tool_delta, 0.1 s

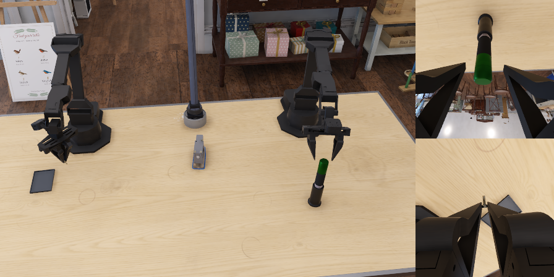R -533 1044 1123, -5 100 -8, -51 -9 -85, 8. L 383 952 1030, -3 87 -49, 100 0 -6, 56. Camera 1152, 0 64 76, 100 0 0

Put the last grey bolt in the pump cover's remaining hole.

R521494488495497485495 L500500500
